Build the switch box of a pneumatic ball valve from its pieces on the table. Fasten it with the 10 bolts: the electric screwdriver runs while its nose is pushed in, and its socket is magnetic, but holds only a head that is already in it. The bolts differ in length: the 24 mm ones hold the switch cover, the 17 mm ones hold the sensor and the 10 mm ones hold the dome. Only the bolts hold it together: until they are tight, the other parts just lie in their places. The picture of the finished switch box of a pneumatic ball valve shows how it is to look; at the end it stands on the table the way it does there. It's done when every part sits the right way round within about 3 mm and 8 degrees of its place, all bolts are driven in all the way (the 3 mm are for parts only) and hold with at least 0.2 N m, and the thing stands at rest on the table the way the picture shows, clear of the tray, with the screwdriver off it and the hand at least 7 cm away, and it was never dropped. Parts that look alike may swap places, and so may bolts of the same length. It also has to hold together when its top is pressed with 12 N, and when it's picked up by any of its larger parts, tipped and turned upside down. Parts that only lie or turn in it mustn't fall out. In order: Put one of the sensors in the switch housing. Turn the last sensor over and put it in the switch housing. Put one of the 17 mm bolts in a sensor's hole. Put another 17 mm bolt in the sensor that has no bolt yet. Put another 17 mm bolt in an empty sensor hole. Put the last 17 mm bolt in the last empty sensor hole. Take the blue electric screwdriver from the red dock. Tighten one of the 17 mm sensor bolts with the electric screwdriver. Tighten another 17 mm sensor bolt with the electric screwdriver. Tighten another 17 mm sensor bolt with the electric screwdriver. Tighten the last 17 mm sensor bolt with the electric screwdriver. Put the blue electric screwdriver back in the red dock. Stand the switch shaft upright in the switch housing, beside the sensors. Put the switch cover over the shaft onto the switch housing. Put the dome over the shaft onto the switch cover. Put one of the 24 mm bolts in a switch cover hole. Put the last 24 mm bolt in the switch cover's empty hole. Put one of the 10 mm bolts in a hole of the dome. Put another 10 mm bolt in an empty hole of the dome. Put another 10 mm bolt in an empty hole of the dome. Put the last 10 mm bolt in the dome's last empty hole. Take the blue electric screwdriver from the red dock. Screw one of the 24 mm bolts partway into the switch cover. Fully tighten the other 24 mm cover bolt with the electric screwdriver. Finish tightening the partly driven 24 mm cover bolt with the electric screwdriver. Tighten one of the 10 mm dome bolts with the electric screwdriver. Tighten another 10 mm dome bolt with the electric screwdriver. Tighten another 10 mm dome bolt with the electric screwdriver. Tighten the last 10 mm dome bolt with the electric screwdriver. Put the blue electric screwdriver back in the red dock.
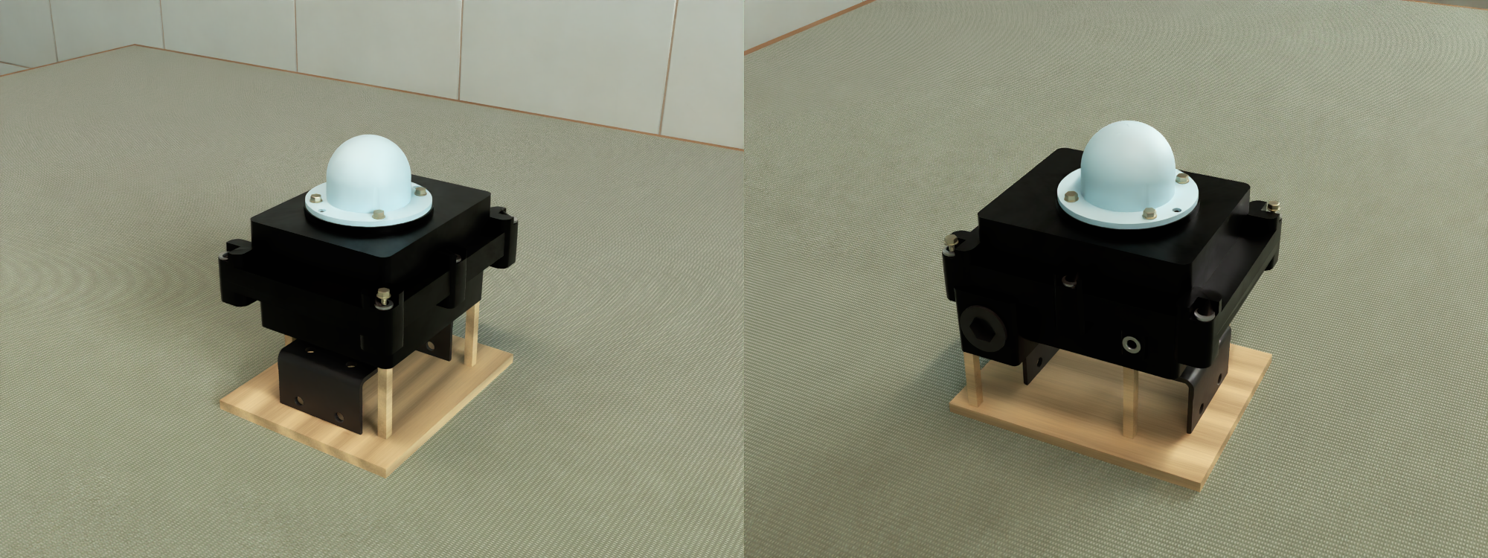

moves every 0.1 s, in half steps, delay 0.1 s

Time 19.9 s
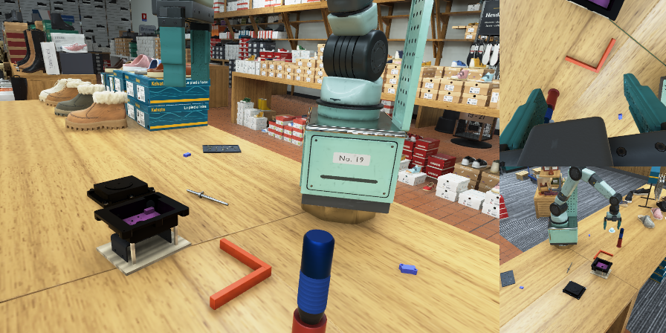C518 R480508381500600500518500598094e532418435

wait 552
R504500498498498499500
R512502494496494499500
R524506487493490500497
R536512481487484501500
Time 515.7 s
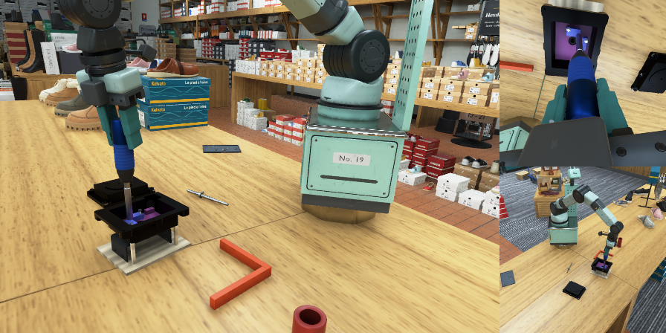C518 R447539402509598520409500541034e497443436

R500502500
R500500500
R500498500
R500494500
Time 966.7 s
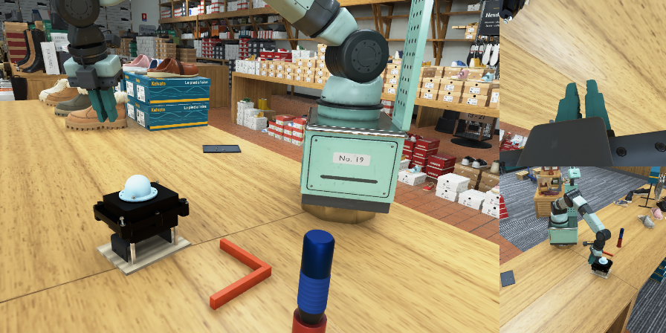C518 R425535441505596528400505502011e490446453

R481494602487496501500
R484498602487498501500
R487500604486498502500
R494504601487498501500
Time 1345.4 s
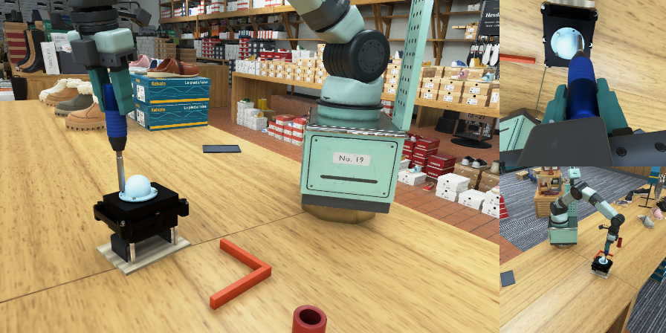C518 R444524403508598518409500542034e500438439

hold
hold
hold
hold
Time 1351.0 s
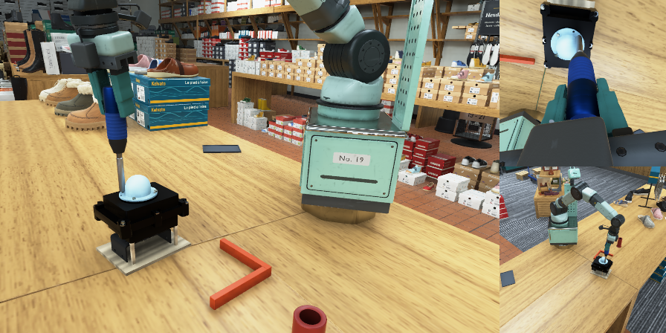C518 R445525403508598519409500542034e500438439

hold
hold
hold
hold
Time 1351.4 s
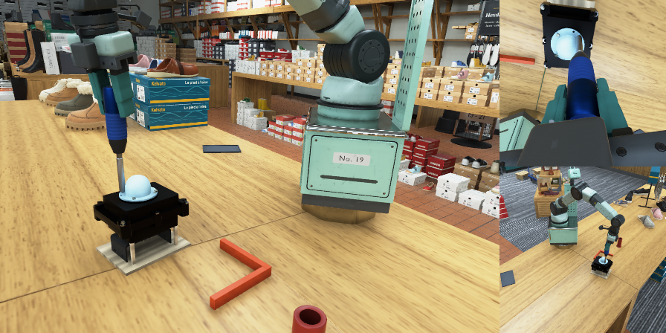C518 R445525403508598519409500542034e500438439

hold
R500506500
hold
R500508500
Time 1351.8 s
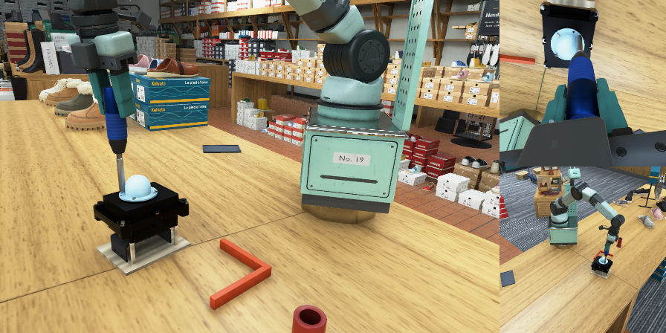C518 R445525403508598519409500542034e500438439

hold
hold
hold
hold
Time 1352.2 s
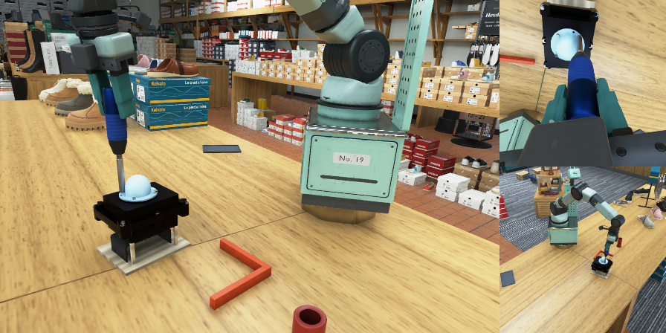C518 R444525403508598519409500542034e500439439

hold
hold
hold
R502506501
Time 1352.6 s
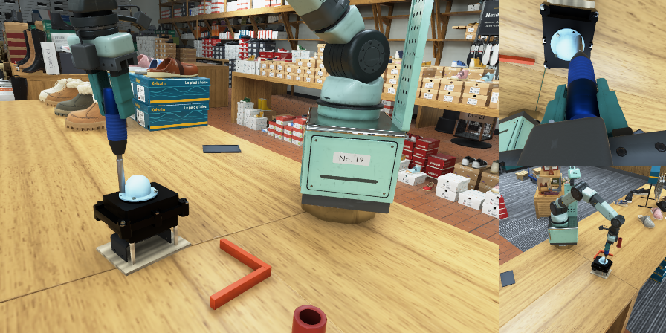C518 R444525403508598519409500542034e500439439

hold
R500506500
hold
hold
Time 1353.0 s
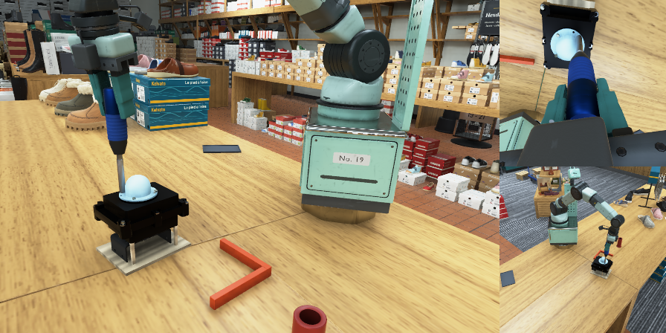C518 R445525403508598519409499542034e500438439

hold
hold
hold
R500500500
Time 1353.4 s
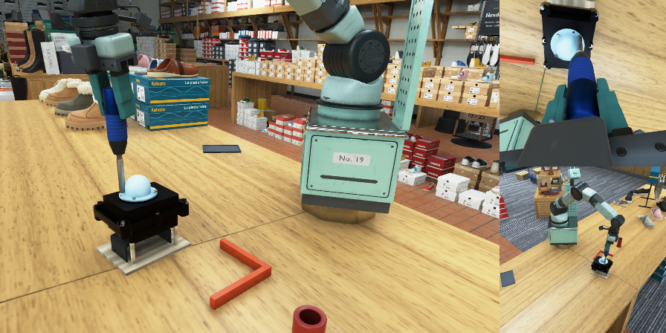C518 R445526403508598519409500542034e500439439

R500498500
R500498500
hold
hold
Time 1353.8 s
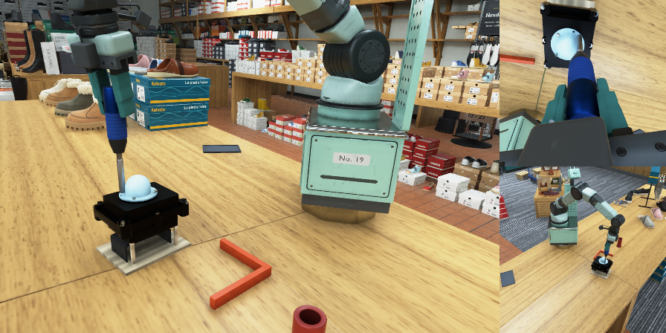C518 R445525403508598519409500542034e500438439

hold
hold
hold
hold
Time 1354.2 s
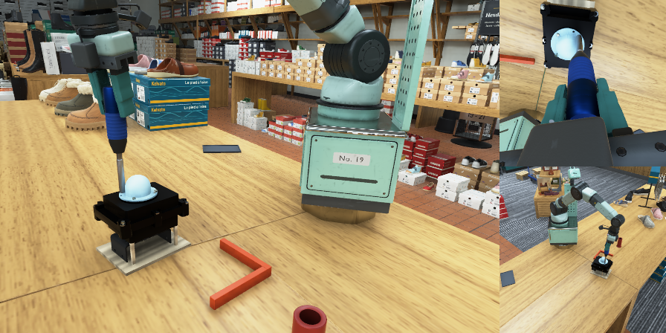C518 R445525403508598519409500542034e500438439

hold
hold
hold
hold
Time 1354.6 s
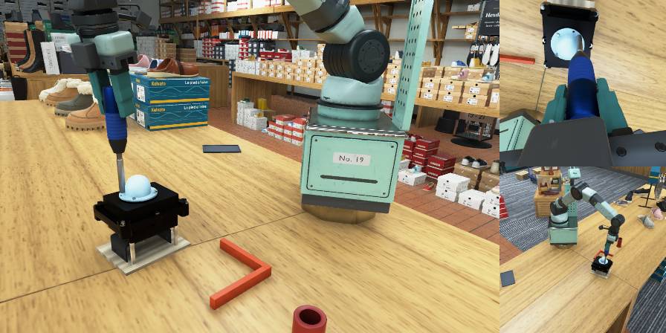C518 R445525403508598519409500542034e500438439

hold
hold
hold
hold
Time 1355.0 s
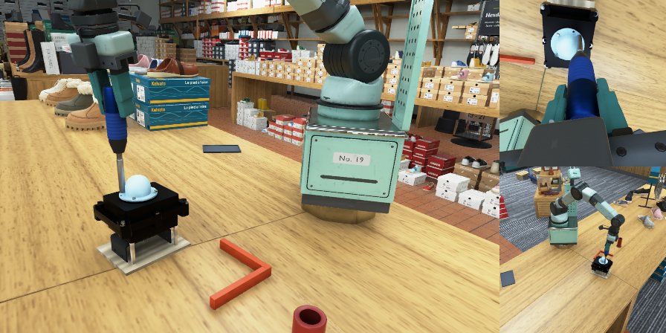C518 R445525403508598519409500542034e500438439

hold
hold
hold
hold
hold
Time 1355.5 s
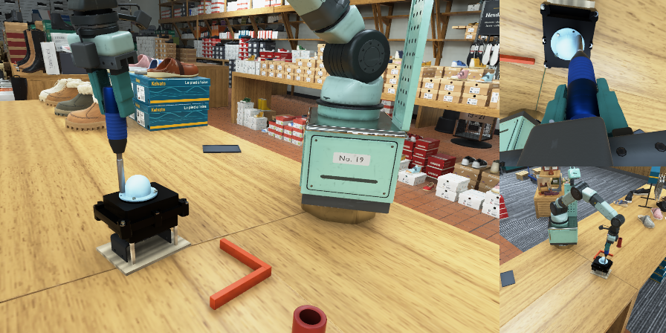C518 R445525403508598519409500542034e500438439

hold
hold
hold
hold
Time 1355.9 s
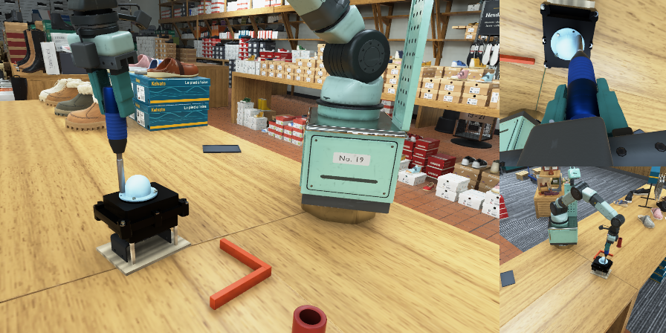C518 R445525403508598519409500542034e500438439

hold
hold
hold
hold
hold
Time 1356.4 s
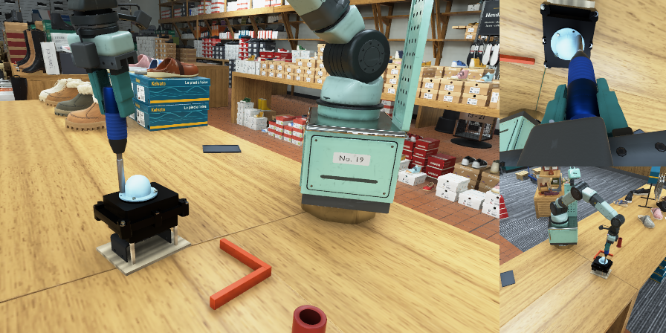C518 R445525403508598519409500542034e500438439

hold
hold
hold
hold
hold
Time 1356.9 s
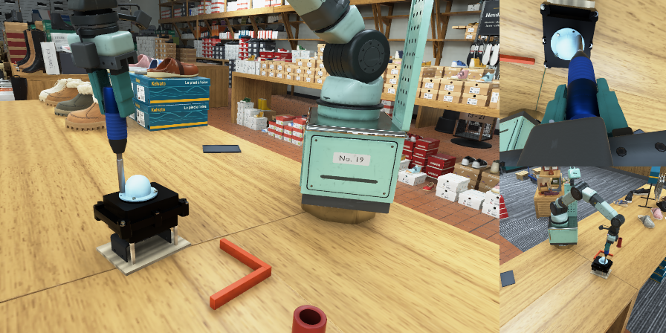C518 R445525403508598519409500542034e500438439

hold
hold
hold
hold
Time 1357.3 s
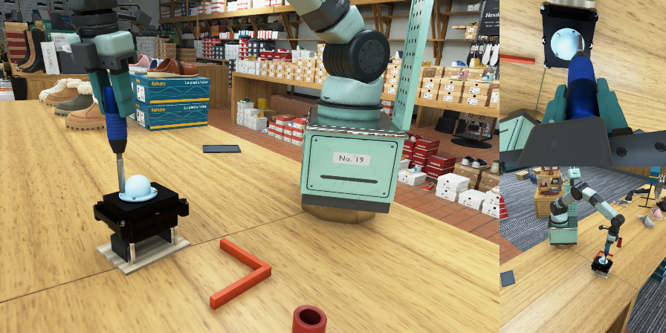C518 R445525403508598519409500542034e500438439

hold
hold
hold
hold
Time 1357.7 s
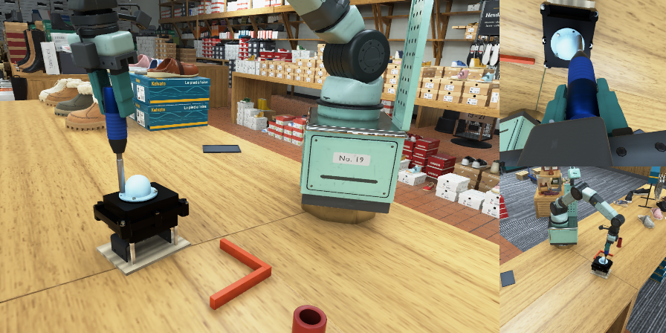C518 R445525403508598519409500542034e500438439

hold
hold
hold
hold
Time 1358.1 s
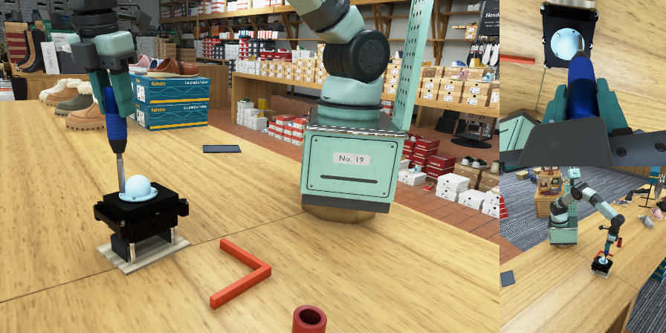C518 R445525403508598519409500542034e500438439

hold
hold
hold
hold
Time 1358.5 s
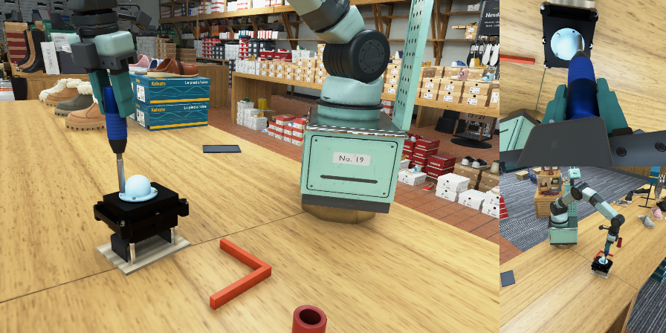C518 R445525403508598519409500542034e500438439

hold
hold
hold
hold
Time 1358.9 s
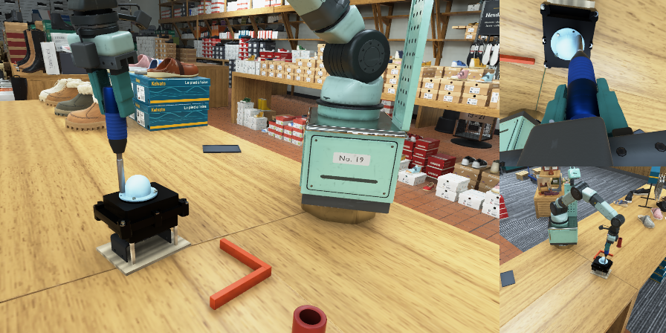C518 R445525403508598519409500542034e500438439

hold
hold
hold
hold
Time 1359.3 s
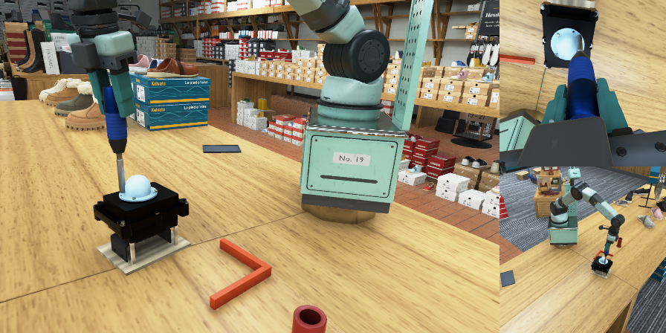C518 R445525403508598519409500542034e500438439

hold
hold
hold
hold
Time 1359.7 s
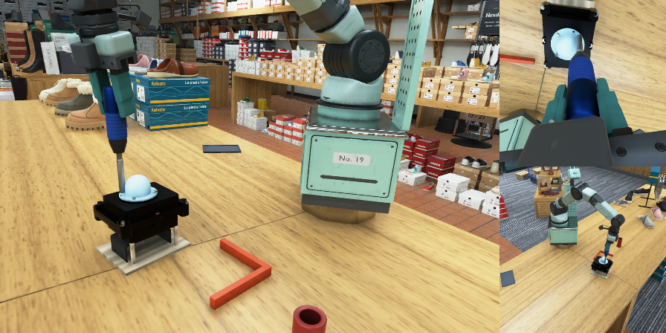C518 R445525403508598519409500542034e500438439

hold
hold
hold
hold
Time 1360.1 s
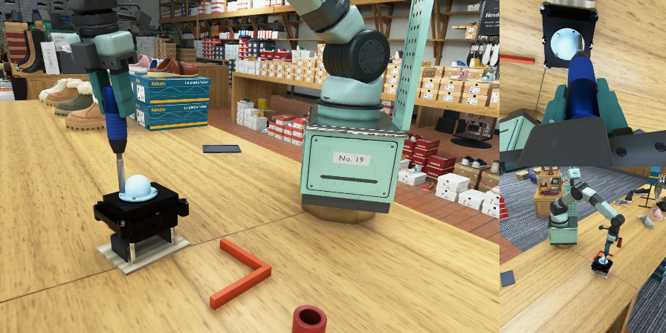C518 R445525403508598519409500542034e500438439

hold
hold
hold
hold
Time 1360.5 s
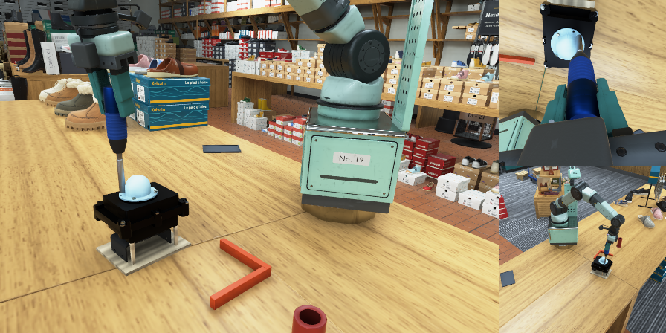C518 R445525403508598519409500542034e500438439

hold
hold
hold
hold
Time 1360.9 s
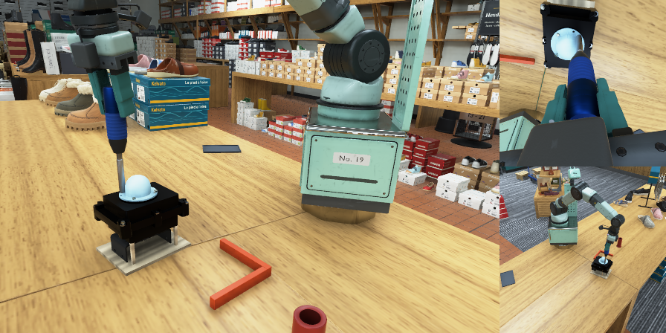C518 R445525403508598519409500542034e500438439

hold
hold
hold
hold
hold
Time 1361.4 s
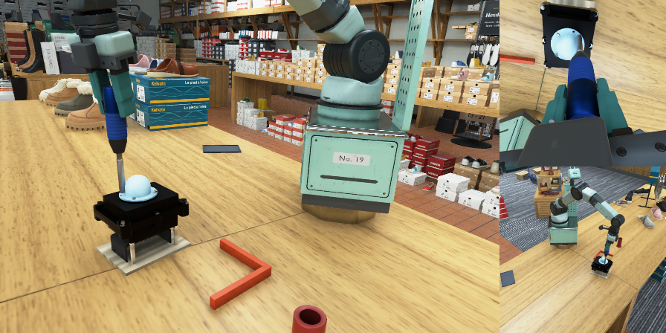C518 R445525403508598519409500542034e500438439

hold
hold
hold
hold
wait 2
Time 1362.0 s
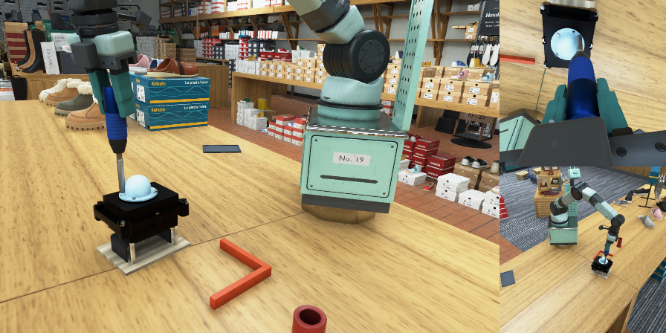C518 R445525403508598519409500542034e500438439

hold
hold
hold
hold
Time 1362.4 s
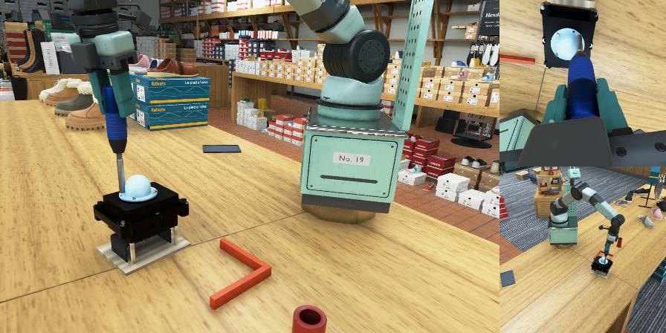C518 R445525403508598519409500542034e500438439

hold
hold
hold
hold
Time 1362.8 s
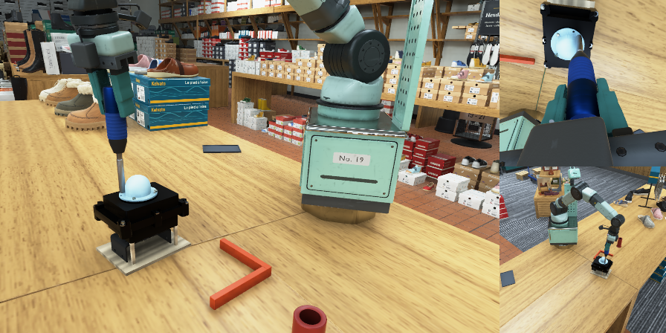C518 R445525403508598519409500542034e500438439

hold
hold
hold
hold
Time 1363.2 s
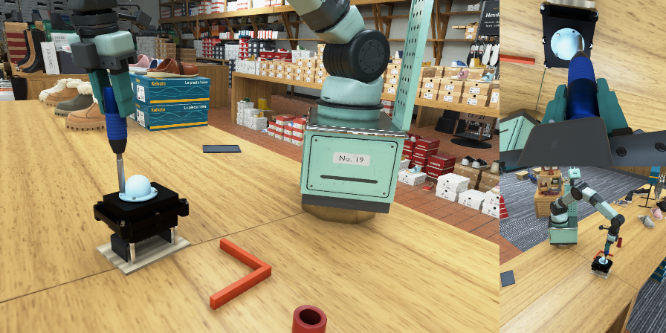C518 R445525403508598519409500542034e500438439

hold
hold
hold
hold
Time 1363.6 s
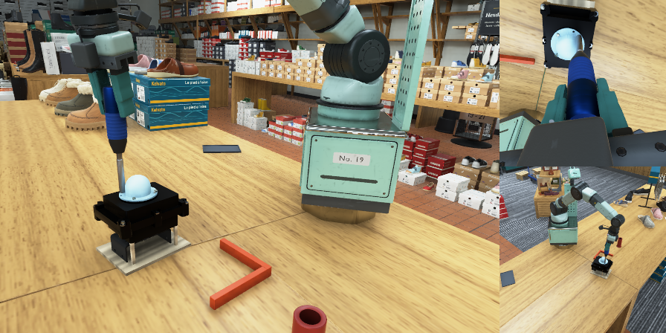C518 R445525403508598519409500542034e500438439

hold
R500500500
R500498500
R500494500
